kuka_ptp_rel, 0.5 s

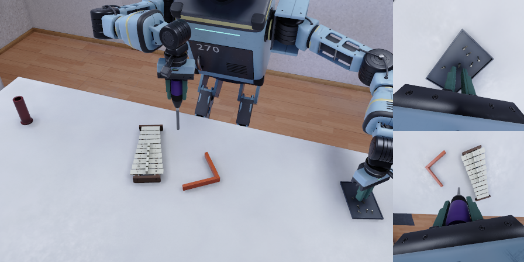R joints 131 17 -84 93 -80 98 -119, 493 -34 268, 5 0 -100, 26 -96 1, 38. L joints 108 71 -96 68 93 -73 -139, 498 601 27, 1 0 -100, 69 -72 1, 13. Torso joints 380. Base. Camera 1372 341 965, -70 -25 -67, -33 94 0

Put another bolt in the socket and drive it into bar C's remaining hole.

R: GRIP(1.5)
L: PTP_REL {A1 -1.50, A2 -0.62, A3 0.00, A4 -1.13, A5 0.32, A6 1.39, A7 -1.89}
L: GRIP(8.2)
